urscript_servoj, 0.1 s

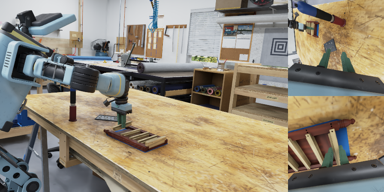R joints 105 78 -89 108 -99 75 -153, 459 -440 49, 8 1 -100, -8 100 0, 18. L joints 108 46 -78 118 100 -54 67, 449 46 182, 1 -70 -71, -1 71 -70, 33. Torso joints 372. Base. Camera -291 -1409 447, 67 72 -19, 74 -67 6
servoj([1.8363, 1.3560, -1.5480, 1.8854, -1.7312, 1.3021, -2.6765]) # right
rq_move(213) # right
servoj([1.8829, 0.8050, -1.3659, 2.0575, 1.7538, -0.9477, 1.1729]) # left
rq_move(177) # left
set_torso([0.372])
set_base([0.000, 0.000, 0.0000])

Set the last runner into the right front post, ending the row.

servoj([1.8269, 1.3534, -1.5517, 1.8817, -1.7375, 1.2903, -2.6757]) # right
rq_move(255) # right
servoj([1.8827, 0.8056, -1.3658, 2.0584, 1.7533, -0.9469, 1.1732]) # left
